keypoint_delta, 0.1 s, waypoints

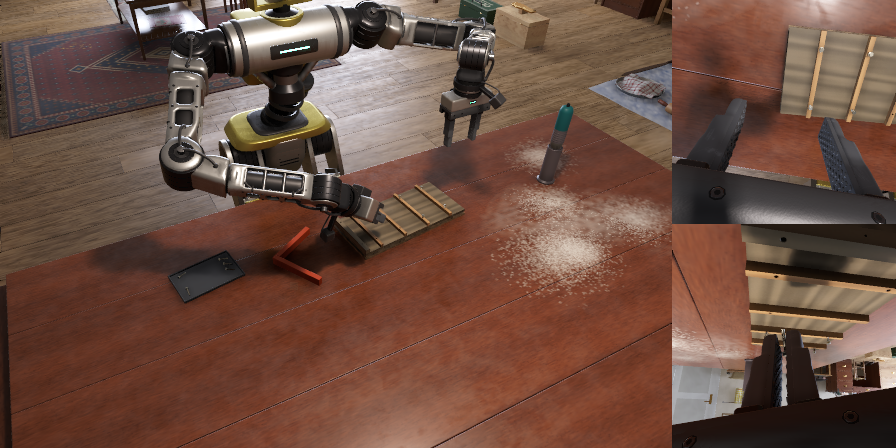R 94 797 958, 57 69 44, -75 21 63, 6. L 297 681 1117, 0 100 0, -90 0 -43, 60. Base. Camera 880, 0 65 76, 100 1 0

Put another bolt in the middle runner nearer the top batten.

R517515508505498494520489493 L500500500500500501500501499 B500500500
